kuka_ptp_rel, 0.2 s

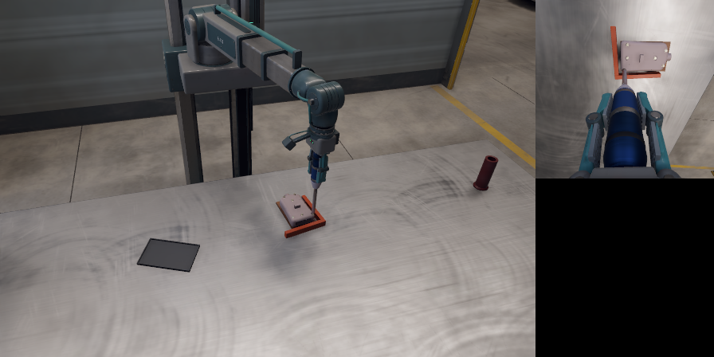R joints -14 91 116 116 0 -92 -86, 718 169 190, -1 0 -100, -99 -17 1, 33. Torso joints 670. Base. Camera 1572 -205 888, -76 21 -62, 26 97 1

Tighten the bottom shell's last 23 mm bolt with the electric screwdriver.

PTP_REL {A1 0.04, A2 -0.44, A3 0.5, A4 0.4, A5 0.00, A6 0.43, A7 -0.04}
GRIP(0.4)
